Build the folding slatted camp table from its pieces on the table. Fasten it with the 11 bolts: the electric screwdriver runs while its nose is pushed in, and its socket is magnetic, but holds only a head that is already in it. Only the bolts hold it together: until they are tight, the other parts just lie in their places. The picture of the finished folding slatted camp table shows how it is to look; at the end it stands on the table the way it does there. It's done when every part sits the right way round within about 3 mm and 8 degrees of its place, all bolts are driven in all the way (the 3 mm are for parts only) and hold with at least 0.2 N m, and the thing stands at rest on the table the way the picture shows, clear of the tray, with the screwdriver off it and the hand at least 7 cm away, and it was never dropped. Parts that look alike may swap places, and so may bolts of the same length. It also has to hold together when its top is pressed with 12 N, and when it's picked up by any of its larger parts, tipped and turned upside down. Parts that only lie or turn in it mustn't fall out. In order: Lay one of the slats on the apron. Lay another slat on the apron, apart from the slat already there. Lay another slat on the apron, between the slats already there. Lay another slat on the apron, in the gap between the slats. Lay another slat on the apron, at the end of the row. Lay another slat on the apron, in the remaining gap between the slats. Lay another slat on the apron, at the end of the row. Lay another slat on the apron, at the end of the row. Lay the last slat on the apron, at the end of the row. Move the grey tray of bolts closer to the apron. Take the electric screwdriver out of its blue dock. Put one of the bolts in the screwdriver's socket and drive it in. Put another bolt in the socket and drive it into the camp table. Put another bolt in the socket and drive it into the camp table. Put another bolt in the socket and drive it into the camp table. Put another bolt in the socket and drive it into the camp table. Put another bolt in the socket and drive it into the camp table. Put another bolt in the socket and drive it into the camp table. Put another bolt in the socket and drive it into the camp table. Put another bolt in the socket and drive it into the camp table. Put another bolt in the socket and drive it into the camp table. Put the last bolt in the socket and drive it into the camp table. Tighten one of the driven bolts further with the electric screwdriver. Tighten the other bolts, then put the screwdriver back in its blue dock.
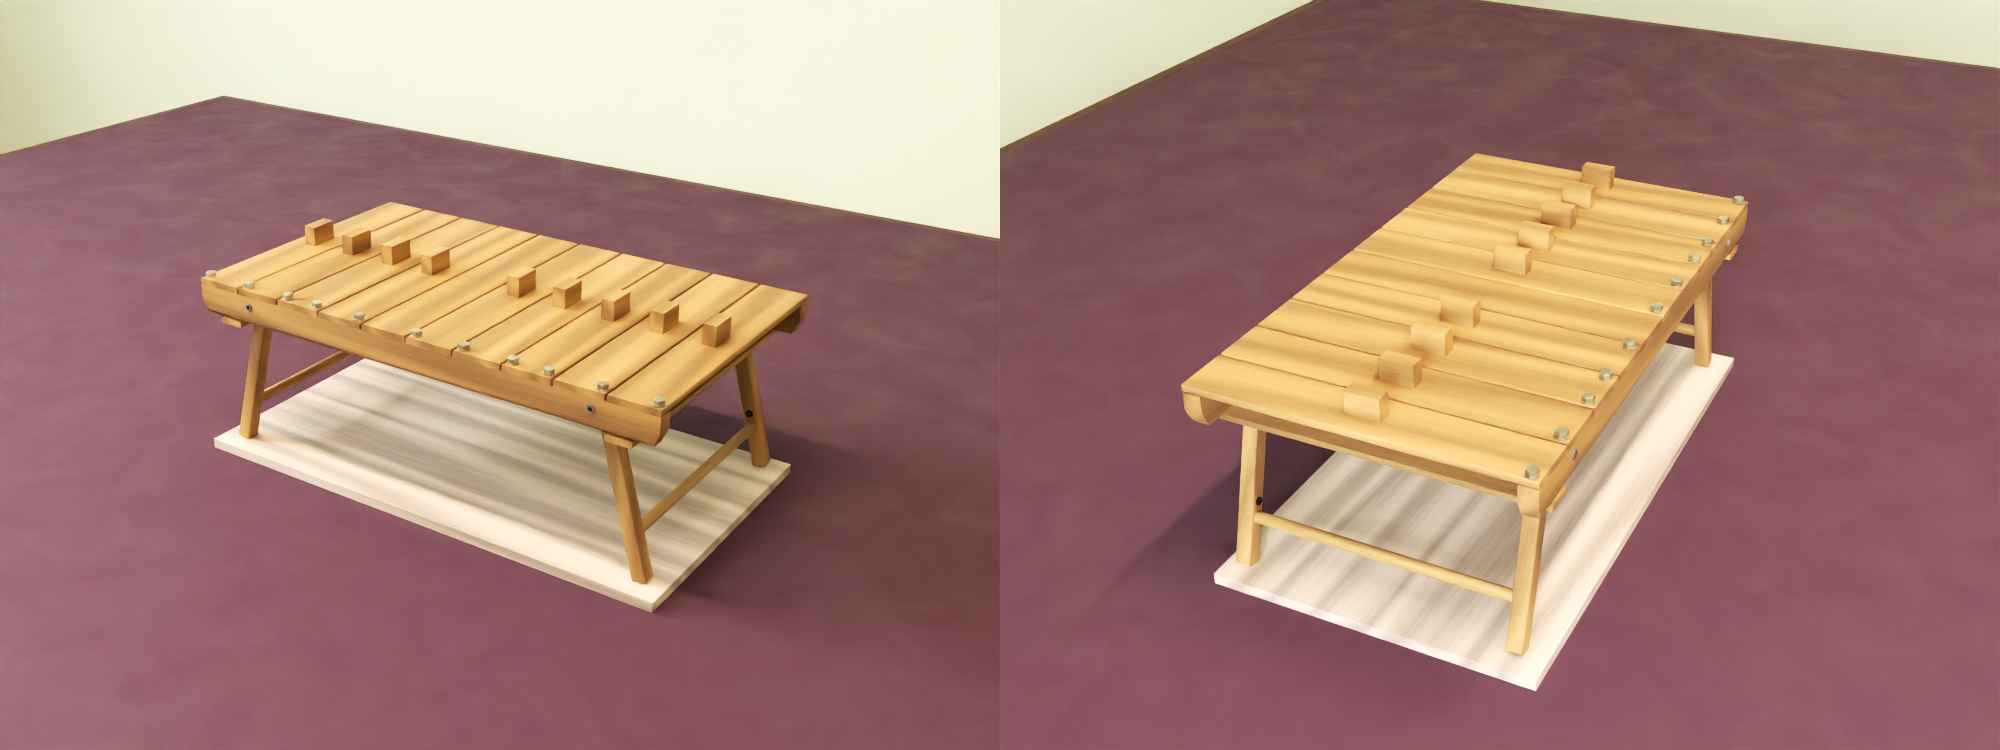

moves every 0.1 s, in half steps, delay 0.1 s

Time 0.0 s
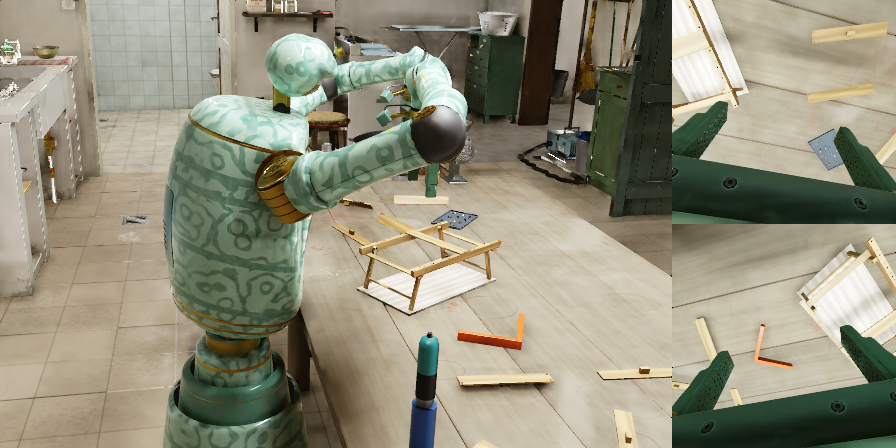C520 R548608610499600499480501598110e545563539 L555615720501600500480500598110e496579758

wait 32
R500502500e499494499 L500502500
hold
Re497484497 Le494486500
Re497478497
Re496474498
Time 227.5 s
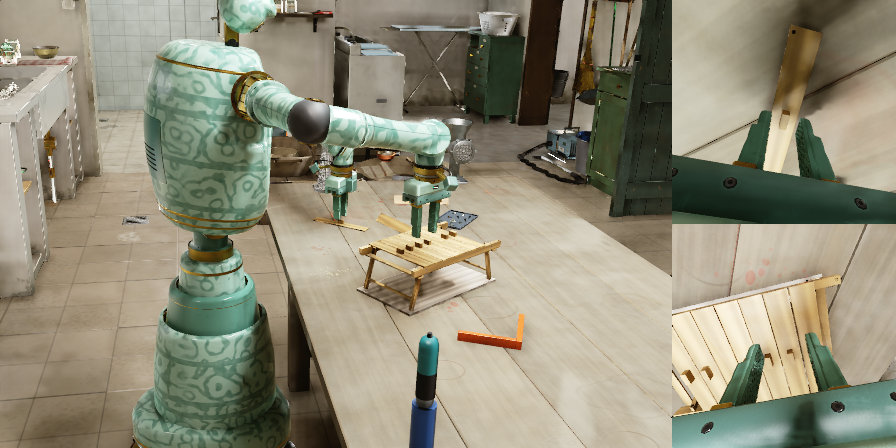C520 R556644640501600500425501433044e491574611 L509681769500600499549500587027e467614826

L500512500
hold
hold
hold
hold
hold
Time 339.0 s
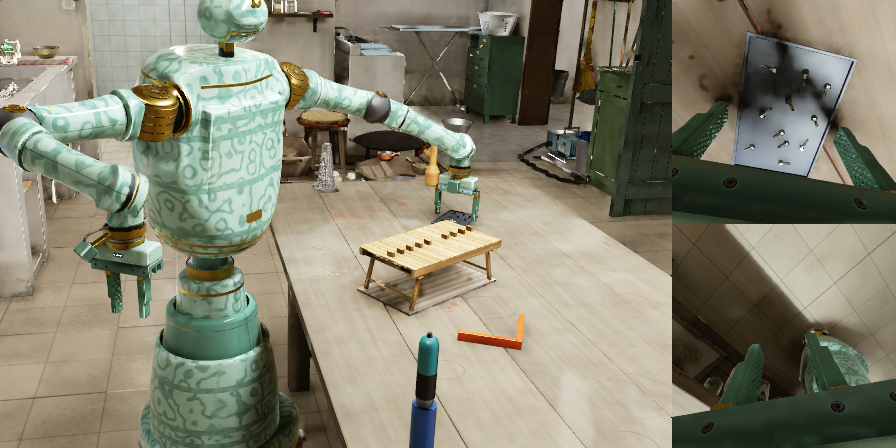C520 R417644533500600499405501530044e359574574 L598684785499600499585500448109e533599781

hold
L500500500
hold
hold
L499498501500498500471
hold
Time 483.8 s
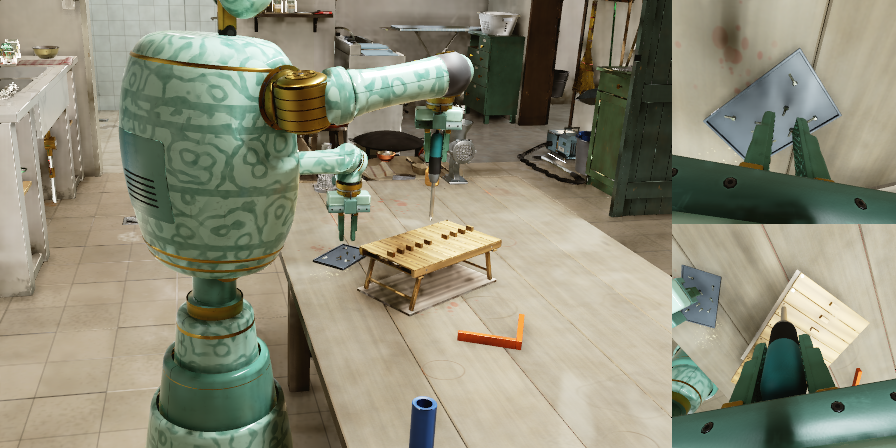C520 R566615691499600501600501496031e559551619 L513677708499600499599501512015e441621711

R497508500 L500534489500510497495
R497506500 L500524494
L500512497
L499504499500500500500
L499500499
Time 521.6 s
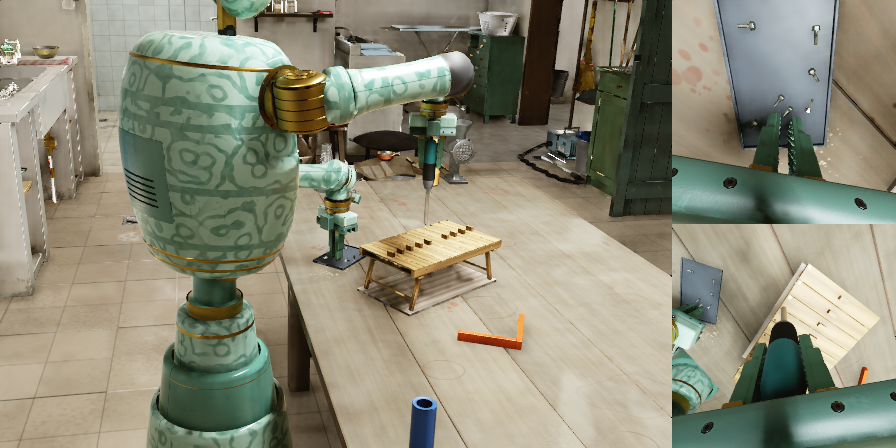C520 R563617688500600501600500496031e560550617 L506683696499600499566500425010e435625709

hold
hold
R499498499
hold
hold
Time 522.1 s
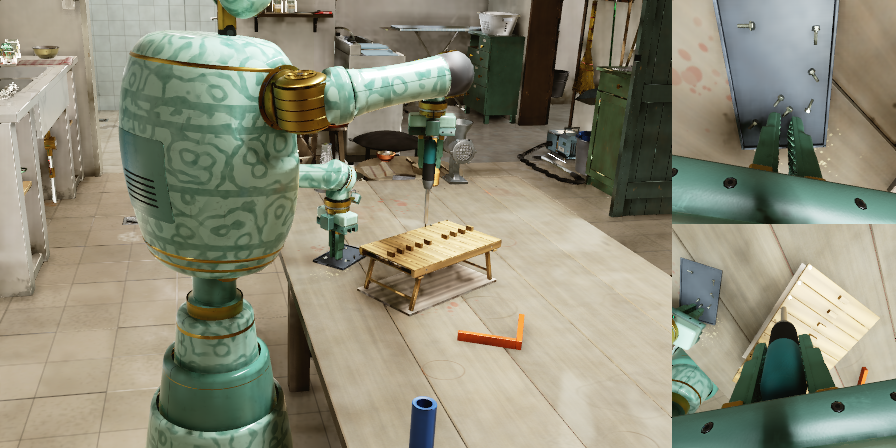C520 R562617688500600501600500496031e560550616 L506683696499600499566500425010e435625709

hold
hold
hold
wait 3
R499494499
R501494499
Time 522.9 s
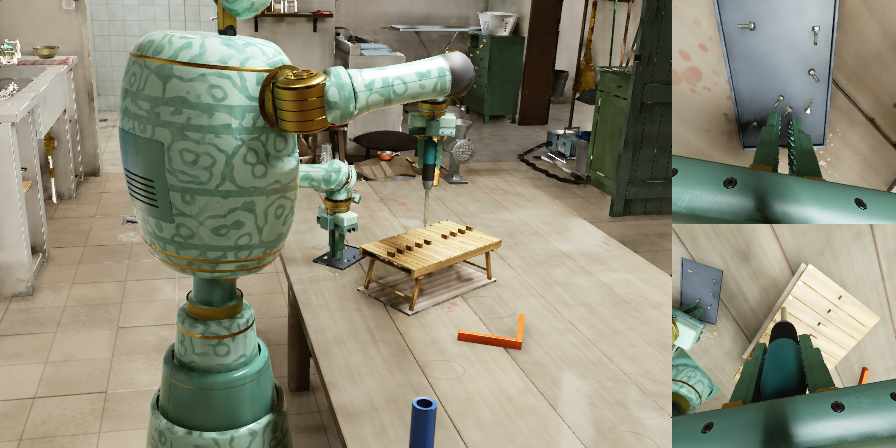C520 R562617688500600501600500496031e560550616 L506683696499600499566500425010e435625709

R501494499
R500494500
hold
hold
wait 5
R497500500
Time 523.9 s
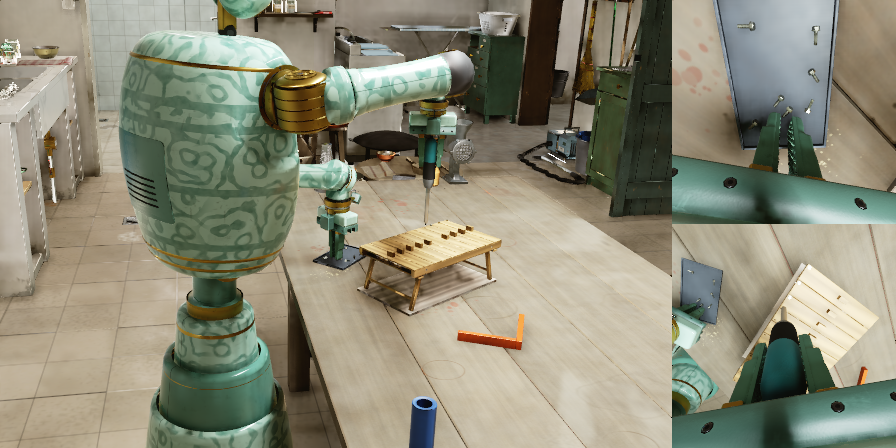C520 R563617688500600501600500496031e560550616 L506683696499600499566500425010e435625709

R497504500
R497504500
R497502497
R500500497
hold
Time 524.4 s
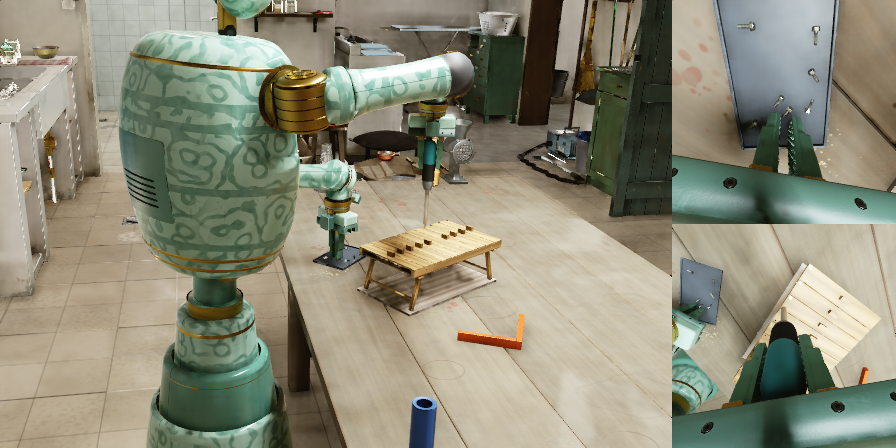C520 R562618688500600501600500496031e560550616 L506683696499600499566500425010e435625709

R501500499
R501500501
R500500503
R499500501
R499500501
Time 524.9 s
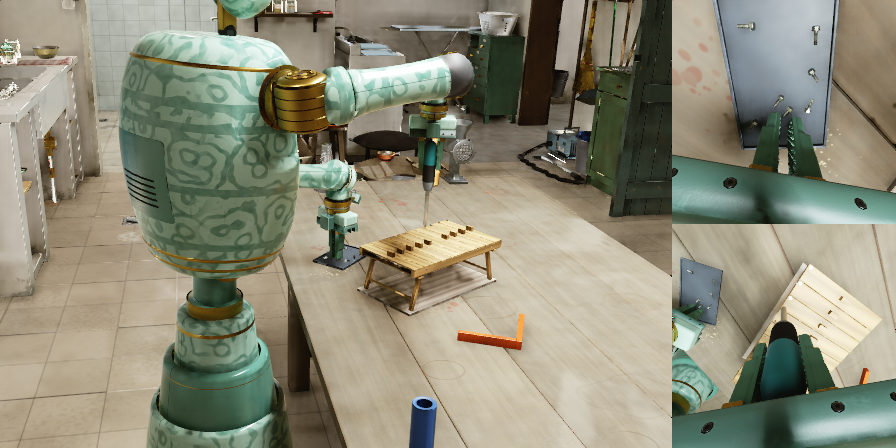C520 R563619689499600500600501496031e560551617 L506683696499600499566500425010e435625709

R497500500
R496500498
hold
R500502497
R500500497
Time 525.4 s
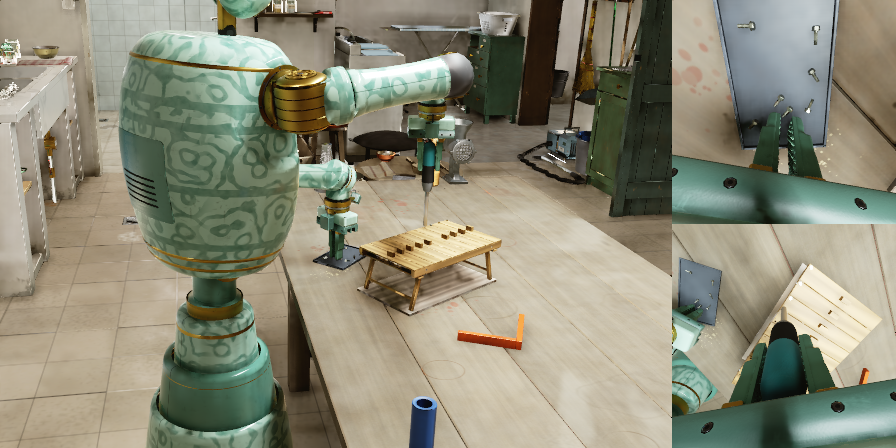C520 R562619688500600501600500496031e560551617 L506683696499600499566500425010e435625709

R500500497
R500500500
hold
hold
hold
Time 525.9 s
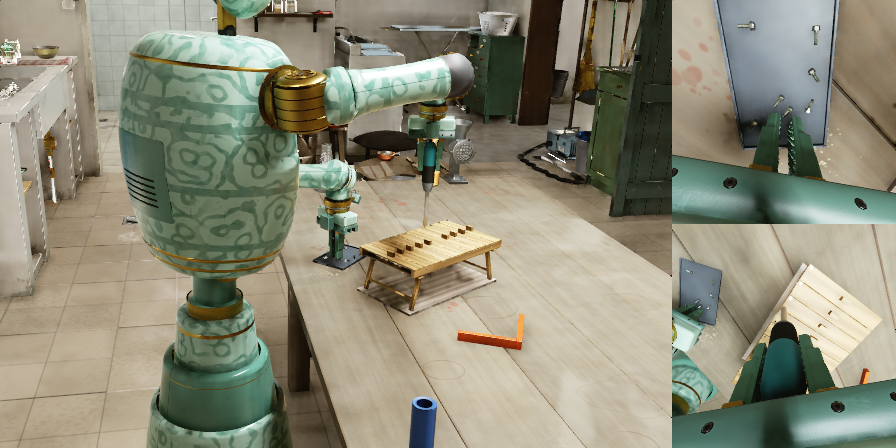C520 R562619688500600501600500496031e560551617 L506683696499600499566500425010e435625709

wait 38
R500504500
R500506500
R500508500
R500510500
hold
hold
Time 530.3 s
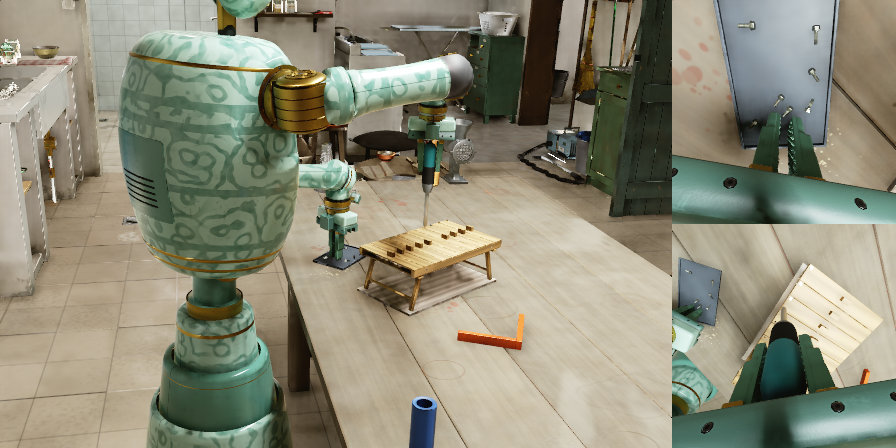C520 R562620688500600501600500496031e560551617 L506683696499600499566500425010e435625709

hold
hold
hold
hold
hold
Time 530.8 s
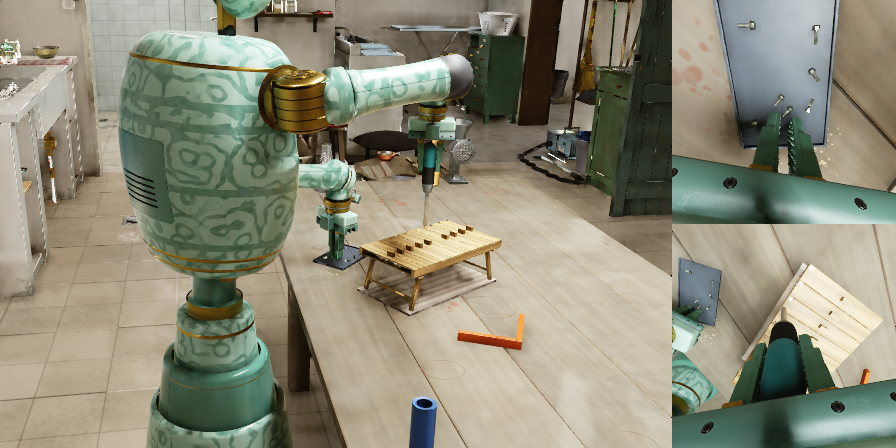C520 R562620688500600501600500496031e560552617 L506683696499600499566500425010e435625709

hold
hold
R499508499
L500502500
L500506500
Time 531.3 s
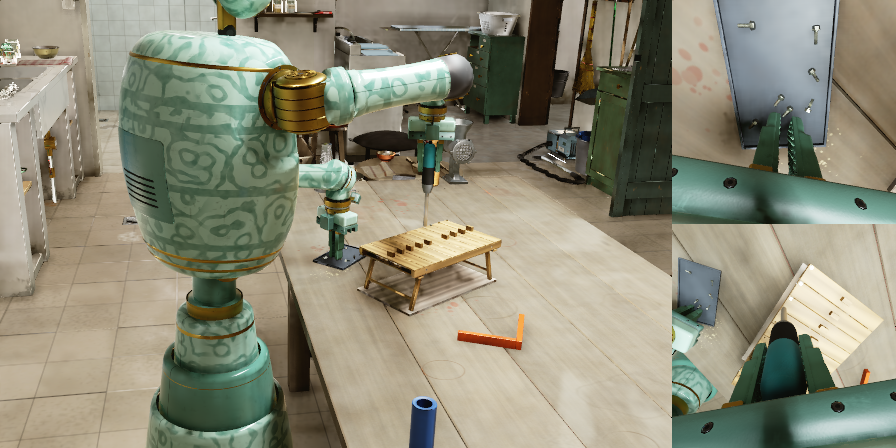C520 R562620688500600501600500496031e560552617 L506683696499600499567500425010e435625709

L500508500
R501508499 L501508499
L501508499
L500508500
L500506500
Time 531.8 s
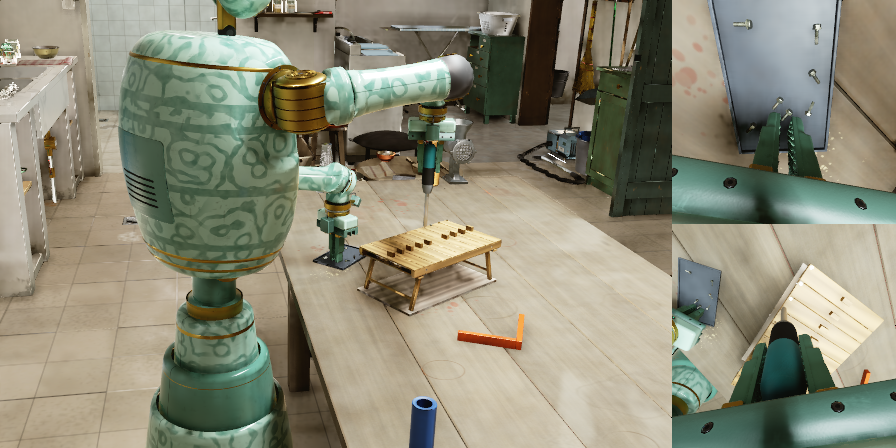C520 R562620688500600501600500496031e560552617 L506685696499600499566500425010e435625708

R500508500
hold
hold
hold
R500508500
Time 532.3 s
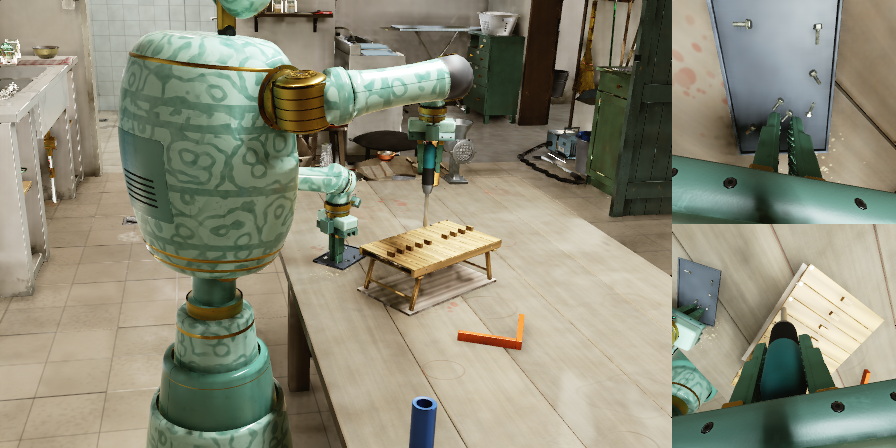C520 R562620688500600501600500496031e560552617 L506686696499600499566500425010e436625708

hold
L500502500500500500497
hold
hold
R500508500 L501502501500500500497
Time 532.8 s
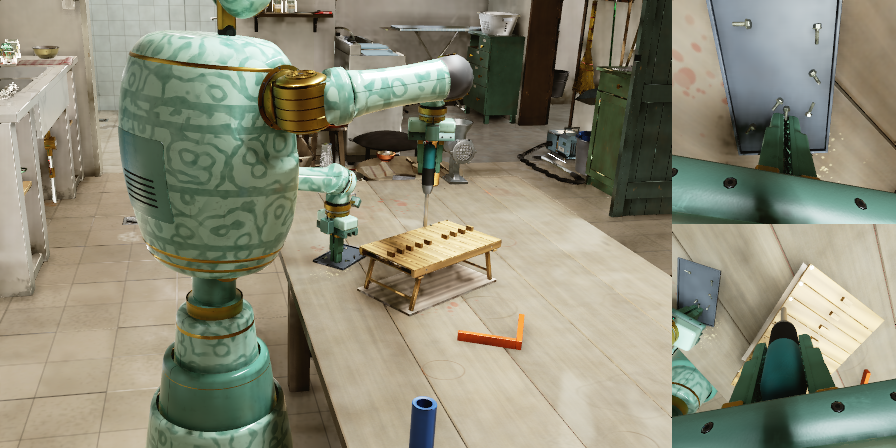C520 R562621688500600501600500496031e560552617 L506686696499600499566500425004e436625708

hold
hold
L499500501
R500508500 L499494499
L500482497499500499505
